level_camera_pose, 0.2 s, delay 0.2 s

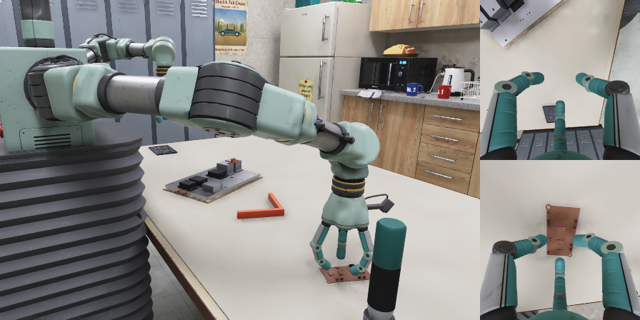R 205 392 641, 0 100 0, -29 0 -96, 45, tips 0 -32 145, 27 16 145, -25 14 145. L -267 212 1318, 0 100 0, -60 0 -80, 58, tips 0 37 146, 32 -19 147, -32 -18 147. Base. Camera 421, 0 27 96, 100 -1 0
R551598410500600500471500404045t500500500i500500500m500500500 L433553580500600500440500420058t500500500i500500500m500500500 B500500500

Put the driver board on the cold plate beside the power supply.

R551598410499600500465500406058t500495502i505503502m493504502 Lt500499500
